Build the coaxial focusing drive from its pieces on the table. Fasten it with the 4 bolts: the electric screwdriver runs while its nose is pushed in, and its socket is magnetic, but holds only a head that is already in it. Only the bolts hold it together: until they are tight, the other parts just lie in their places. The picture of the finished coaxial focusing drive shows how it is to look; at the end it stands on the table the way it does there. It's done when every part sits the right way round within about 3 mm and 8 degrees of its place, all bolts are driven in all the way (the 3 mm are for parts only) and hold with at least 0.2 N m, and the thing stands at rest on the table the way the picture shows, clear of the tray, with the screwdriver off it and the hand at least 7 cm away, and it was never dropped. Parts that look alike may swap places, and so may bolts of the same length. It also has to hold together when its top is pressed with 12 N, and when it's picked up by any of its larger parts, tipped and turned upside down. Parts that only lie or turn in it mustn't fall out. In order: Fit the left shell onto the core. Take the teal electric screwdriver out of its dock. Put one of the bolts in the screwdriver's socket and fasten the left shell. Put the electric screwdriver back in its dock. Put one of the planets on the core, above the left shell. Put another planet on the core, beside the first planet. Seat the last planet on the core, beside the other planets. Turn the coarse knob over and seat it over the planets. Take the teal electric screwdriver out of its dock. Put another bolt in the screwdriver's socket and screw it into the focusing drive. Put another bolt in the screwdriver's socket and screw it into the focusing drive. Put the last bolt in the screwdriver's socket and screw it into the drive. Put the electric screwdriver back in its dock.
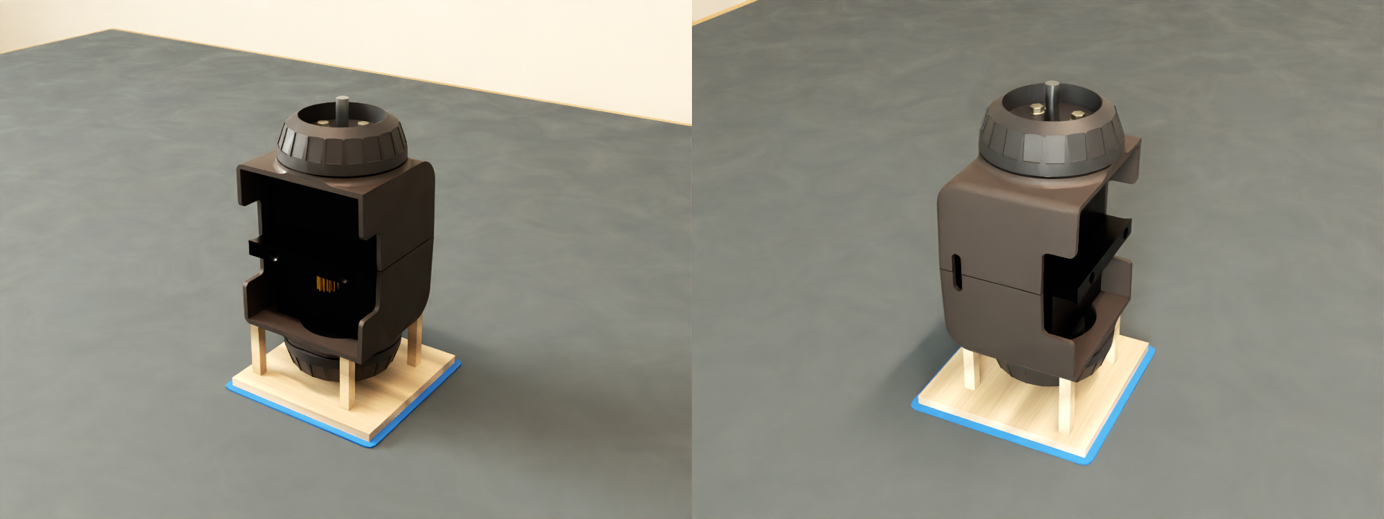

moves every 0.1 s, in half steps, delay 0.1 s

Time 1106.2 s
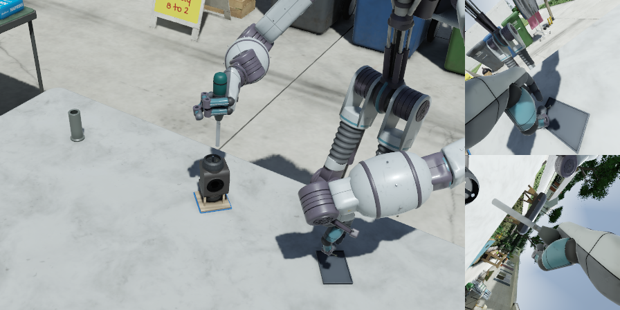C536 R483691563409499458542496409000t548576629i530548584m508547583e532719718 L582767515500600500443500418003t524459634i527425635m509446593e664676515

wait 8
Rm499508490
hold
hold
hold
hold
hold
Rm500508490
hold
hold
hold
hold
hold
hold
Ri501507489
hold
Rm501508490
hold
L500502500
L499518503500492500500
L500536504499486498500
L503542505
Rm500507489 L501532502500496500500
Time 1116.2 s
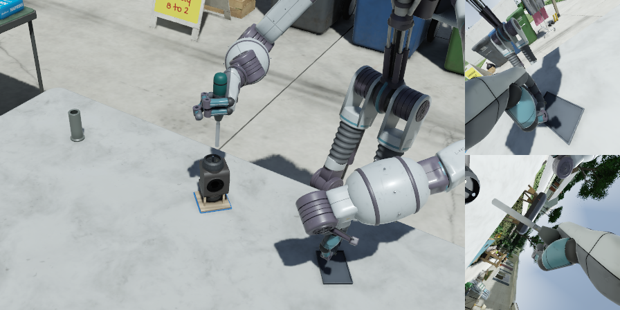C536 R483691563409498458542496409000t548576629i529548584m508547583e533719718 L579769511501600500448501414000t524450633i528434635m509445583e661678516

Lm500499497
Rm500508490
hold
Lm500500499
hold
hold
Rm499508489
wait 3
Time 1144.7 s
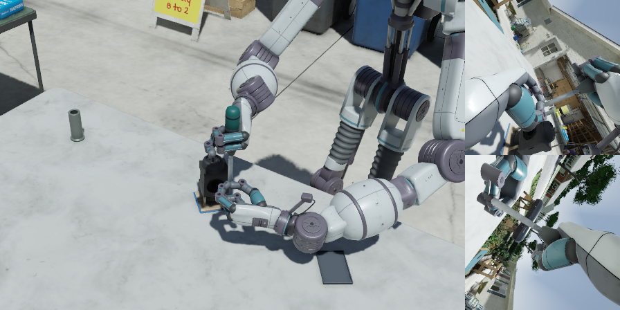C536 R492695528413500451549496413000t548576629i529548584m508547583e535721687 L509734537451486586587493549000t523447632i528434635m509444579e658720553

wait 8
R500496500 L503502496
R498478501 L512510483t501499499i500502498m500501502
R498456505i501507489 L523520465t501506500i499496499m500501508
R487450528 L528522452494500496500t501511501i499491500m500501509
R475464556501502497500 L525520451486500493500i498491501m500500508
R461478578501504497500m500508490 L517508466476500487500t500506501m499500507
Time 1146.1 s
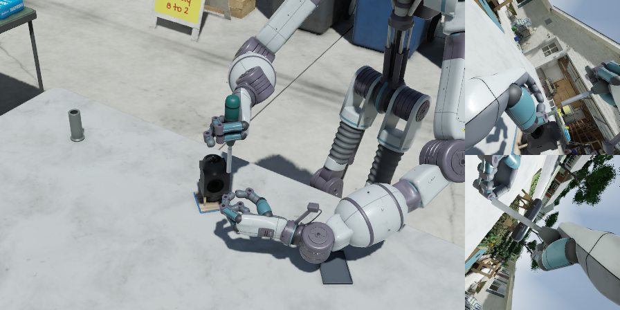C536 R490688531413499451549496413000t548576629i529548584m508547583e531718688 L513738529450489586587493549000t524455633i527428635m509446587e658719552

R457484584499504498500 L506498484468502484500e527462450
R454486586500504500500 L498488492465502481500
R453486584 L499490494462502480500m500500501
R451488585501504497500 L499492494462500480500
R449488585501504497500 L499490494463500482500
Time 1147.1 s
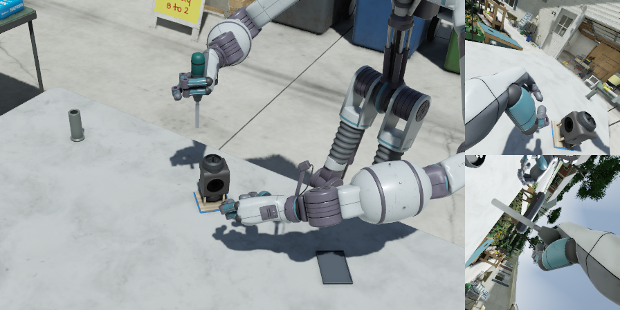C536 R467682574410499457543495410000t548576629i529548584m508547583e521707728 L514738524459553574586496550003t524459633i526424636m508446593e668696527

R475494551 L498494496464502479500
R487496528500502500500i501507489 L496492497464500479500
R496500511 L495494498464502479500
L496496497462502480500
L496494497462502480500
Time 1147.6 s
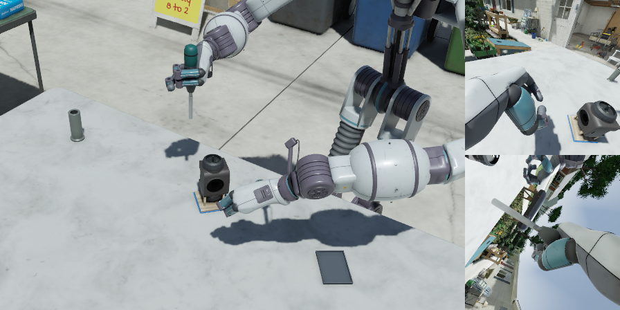C536 R463682583409499458542495409000t548576629i530548584m508547583e521704739 L514738522471579554586497550003t524459633i526424636m508446593e667682518

L497506499465502481500
L496520500465502481500
R500498500501500497500 L494542501464500479500e463498502
L492552502462500480500
L495562503462502480500
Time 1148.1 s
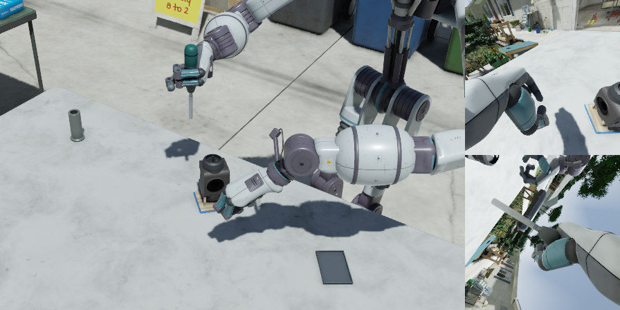C536 R463682583409499458542495409000t548576629i530548584m508547583e521704738 L514744520486595526586499551003t524459633i526424636m508446593e660678516

L500566500462502480500
L498554501468502484500
L497540499477502489500
L497524499488500493500
L500510500494500496500
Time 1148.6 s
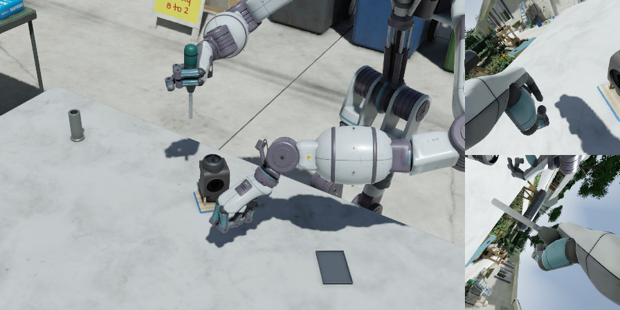C536 R463682583409499458542495409000t548576629i530548584m508547583e521704738 L513758519499600501587500549003t524459633i526424636m508446593e651682519

hold
Ri501507489
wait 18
Ri500507489
hold
hold
Rm500507489
Ri501507489
hold
hold
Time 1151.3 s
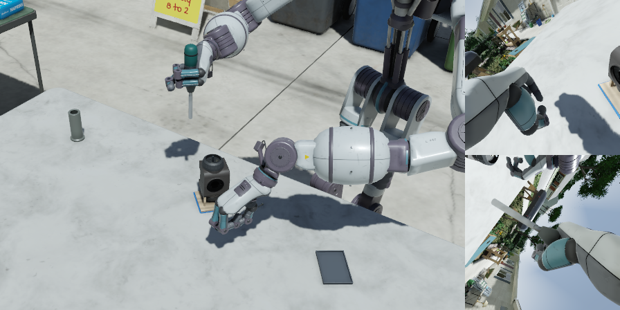C536 R463682583409499458542495409000t548576629i529548584m508547583e521704738 L513758519500600499587500549003t524459633i526424636m508446593e650682520

hold
hold
hold
Ri501507489
hold
hold
Rm500508490
hold
hold
Ri502507489
hold
hold
hold
hold
hold
hold
hold
Ri501507489
hold
hold
hold
hold
hold
hold
hold
hold
hold
hold
hold
Ri501508490
hold
hold
hold
hold
Ri501507489
hold
hold
hold
hold
Rm500507489
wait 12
Ri501507488
L504500498
L521492493500508500500
L543484482500518500500e544468477
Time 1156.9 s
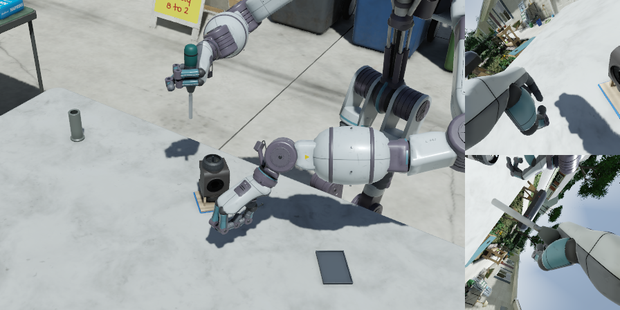C536 R463682583409499458542495409000t548576628i529548584m508547583e521704738 L514758519500600499587500549003t524459633i526424636m508446593e650682520

L566470471500528500500
L582462464502536499500
L589464469503540501500
L581470480503542501500
L562480500502542499500
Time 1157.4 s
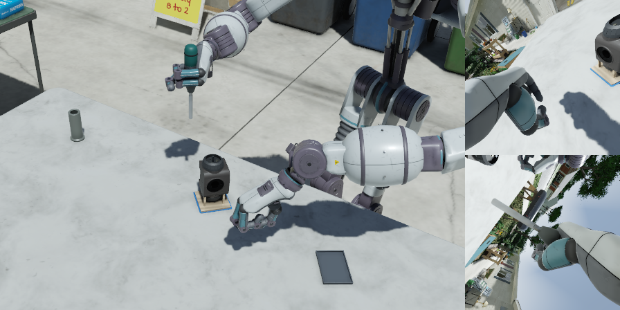C536 R463682583409499458542495409000t548576628i529548584m508547583e521704738 L530751512500600499596500527003t524459633i526424636m508446593e667671513

L539486517502542499500
Rm500508490 L523496531504540498500
L517498536504540498500
L517498541502542499500e499484494
L521500545502542499500
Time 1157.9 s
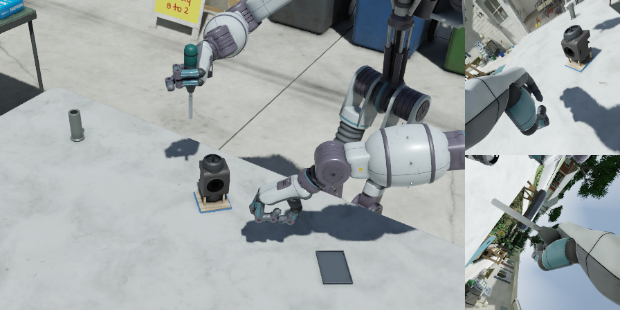C536 R463682583409499458542495409000t548576628i529548584m508547583e521704738 L540749517500600499600500491003t524459633i526424636m508446593e675664510

L523498544502542499500
L521500545502542499500
L512506550502540499500
L504514560502538499500
L485528573502534499500
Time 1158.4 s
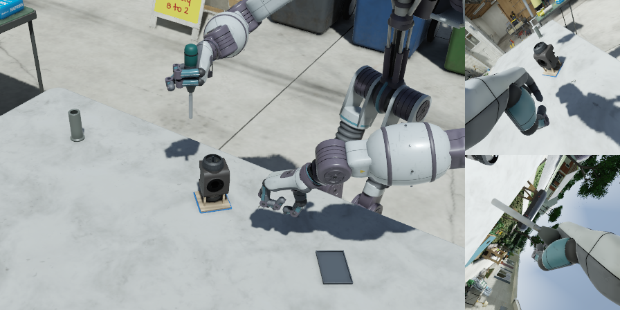C536 R463682583409499458542495409000t548576628i529548584m508547583e521704738 L545749528500600499590500456003t524459633i526424636m508446593e675663509

L470542582502532499500e442530512
L462550588501530497500
L463548590499528498500
L464546592500528500500
L467544590500526500500
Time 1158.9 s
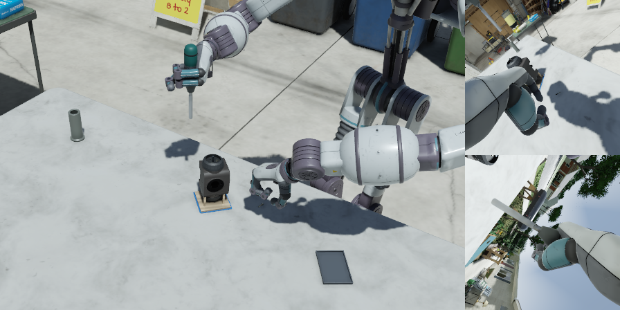C536 R463682583409499458542495409000t548576628i529548584m508547583e521704738 L538759548501600500574499433003t524459633i526424636m508446593e661671513

L476536562500518500500e449526519
L490534531
L498522505
hold
hold
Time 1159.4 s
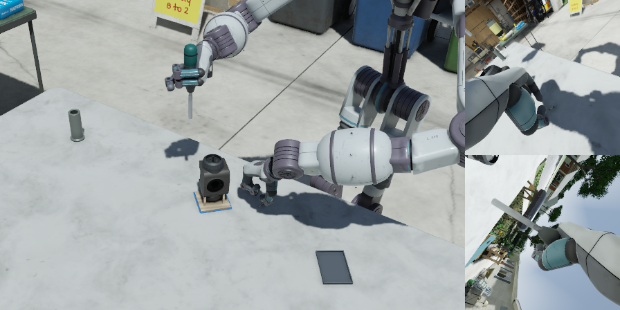C536 R463682583409499458542495409000t548576628i529548584m508547583e521704738 L533768562501600500565499424003t524459633i526424636m508446593e651678517

hold
L501500502
hold
hold
hold
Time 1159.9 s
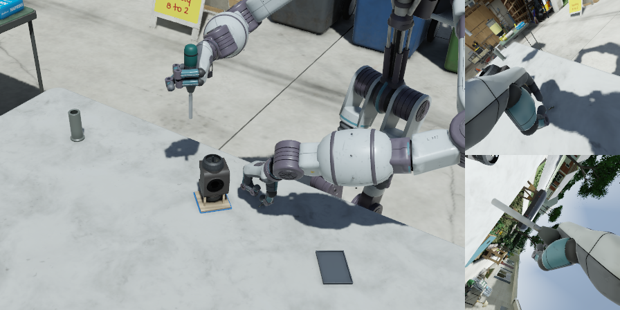C536 R463682583409499458542495409000t548576628i529548584m508547583e521704738 L533768561500600500565500424003t524459633i526424636m508446593e651678517

hold
hold
hold
hold
hold
hold
hold
hold
hold
hold
hold
hold
hold
hold
hold
hold
Ri501507489
hold
Rm500507489
hold
hold
hold
hold
hold
hold
hold
hold
hold
hold
Rm500508490
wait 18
L501508502
L504524503
L506538504
L505536502
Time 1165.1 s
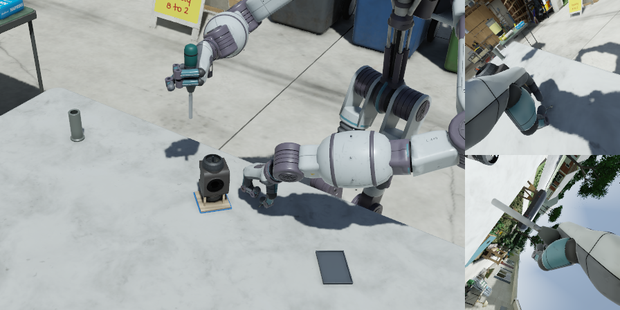C536 R463682583409499458542495409000t548576628i529548584m508547583e521704738 L533771562501600500565499424003t524459633i526424636m508446593e651679518

Ri501507488 L503526501
L502518499
L502512499
L499508498
L500506500
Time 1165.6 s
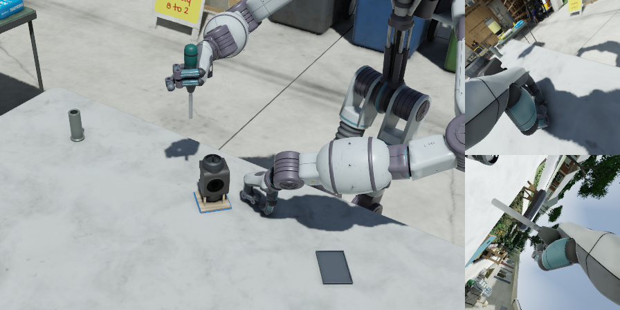C536 R463682583409499458542495409000t548576628i529548584m508547583e521704738 L534777562500600500565500424003t524459633i526425636m508446593e651682520

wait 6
Li500499501
hold
Rm500507489
hold
hold
hold
L504502498i499498502
hold
hold
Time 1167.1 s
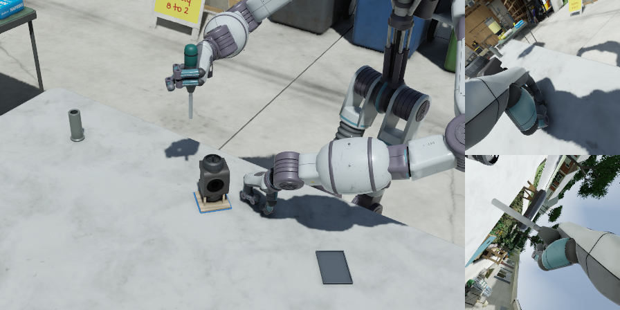C536 R463682583409499458542495409000t548576628i529548584m508547583e521704738 L534777562500600500565500424003t524459633i527425635m508446593e651683520

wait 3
Rm500508490
Li500499501
hold
hold
L503504501
Li499500501
hold
hold
Ri502507489 L502502499
Li500501500
Lt500497499i500503499m500500499
Ri501507489 Lt500495498i501505498m500501496
Lt500494498i501506498
Li501504498m500500496
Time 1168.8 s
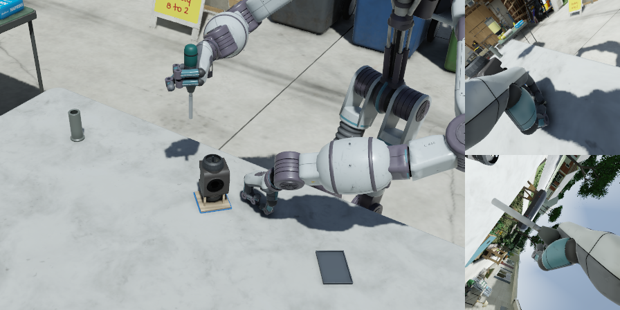C536 R463682583409499458542495409000t548576628i530548584m508547583e521704738 L534777562500600500565500424000t524456633i527427635m508446591e651683520

L501500502t500502501i500498501m500499503
Lt500501502i500499502
Lt500501501i500500501
L500502500t500498499i500503499m500500498
Lt500499500i499500500m500500501
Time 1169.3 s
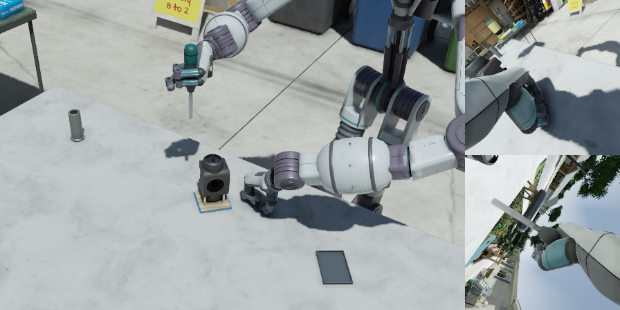C536 R463682583409499458542495409000t548576628i530548584m508547583e521704738 L534777562500600500565500424000t524455633i528429635m508446592e651683520

L500502500t500497501i500502501m500500501
L500502500t500497501i500503501
Lt500496500
Lt500500499i500500501
Lt500498499i500502499m500500499
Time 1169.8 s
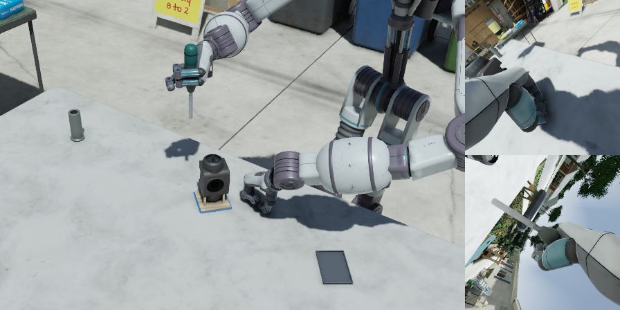C536 R463682583409499458542495409000t548576628i530548584m508547583e521704738 L534777562500600500565500424000t524451633i527432635m508446593e651683520

Lt501496498i501504498m500501496
Ri501507489 Lt501495498i501505498
Lm500500496
Lm500500496
Lt500498499i500502499m500500496
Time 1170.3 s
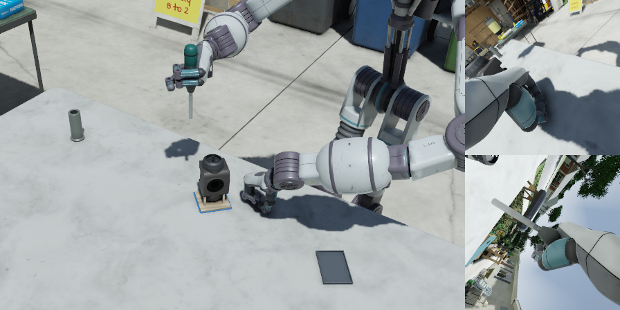C536 R463682583409499458542495409000t548576628i530548584m508547583e521704738 L534777562500600500565500424000t525449632i528433635m508446588e651683520

L502502499m500500496
L502498499m500499497
L503492501e499490494
L501484502m500499500
L499480503
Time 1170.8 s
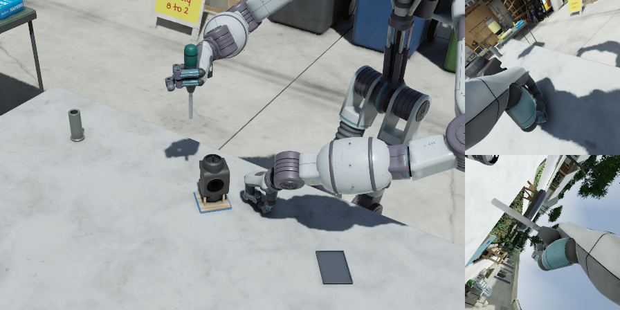C536 R463682583409499458542495409000t548576628i530548584m508547583e521704738 L534777562501600500565499424000t524449632i528433635m509445583e651682519

L501480502i500503499
L502480499t501497499m500500499
L501478497i501504498m500500497
L500482500t501496498
Li501504498m500499497
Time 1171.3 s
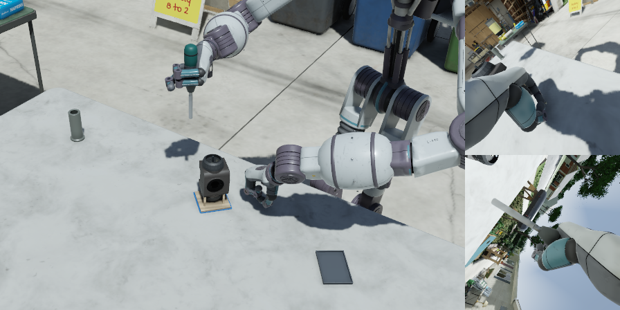C536 R463682583409499458542495409000t548576628i530548584m508547583e521704738 L534771562500600500565499424000t525450633i528434635m509445582e652679518

Ri500507489
L500498500
L500498500
hold
hold
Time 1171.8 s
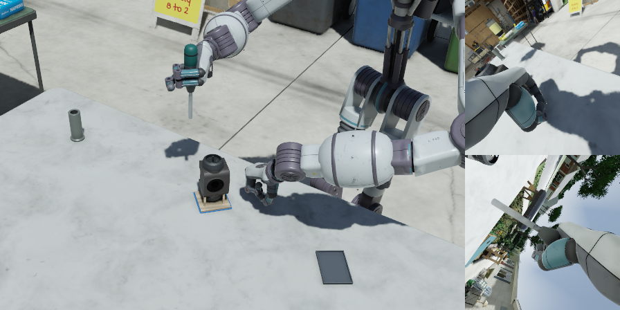C536 R463682583409499458542495409000t548576628i529548584m508547583e521704738 L534770562500600500565500424000t525450633i528434635m509444579e652679518

Ri501507489
hold
hold
hold
hold
Ri501507489
hold
hold
hold
Ri502507489
hold
hold
hold
hold
hold
hold
Ri501507489
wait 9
Rm499507489
hold
hold
Ri501507489
hold
hold
Rm500508490
hold
hold
hold
hold
hold
hold
Rm500508489 Lt500496498
hold
hold
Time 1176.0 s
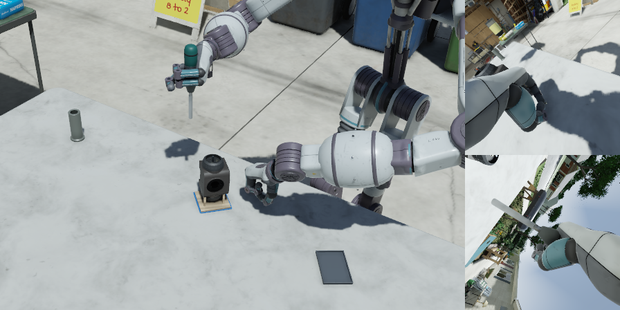C536 R463682583409499458542495409000t548576628i529548584m507547583e521704738 L534770562501600500565500424000t525450633i528434635m509444579e652679518

L500498500
Rm501508490 L499488498
L498476496
L498460492502490499500
L500450487504478498500
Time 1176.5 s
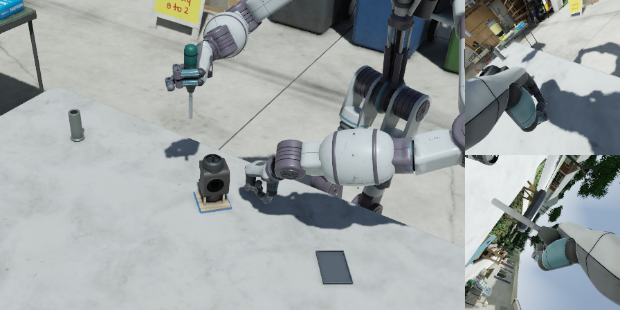C536 R463682583409499458542495409000t548576628i529548584m508547583e521704738 L534767562500600500566500425000t524450633i528434635m509444579e652678517

L499444478505468497500e526466481
Rm500507489 L497442470505464497500
L495442471505460497500
L499444474505460496500
L498446472505460497500
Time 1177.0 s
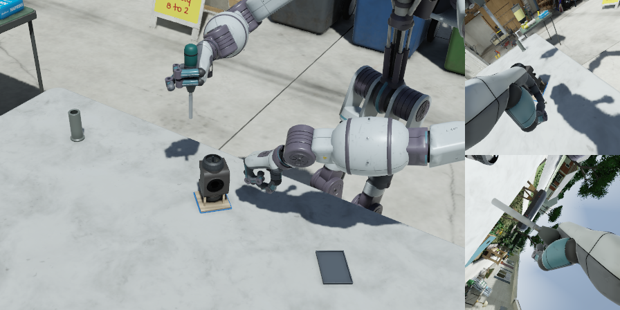C536 R463682583409499458542495409000t548576628i529548584m508547583e521704738 L534753556502600505585500447000t524450633i528434635m509444579e658671513

R502498499 L497448466505462497500
R509502482m500508490 L499466470507466497500
R522506461 L497480470512470497500
R536510439501498497500m499508490 L496492473517470499500
R544516429 L497496470520468500500
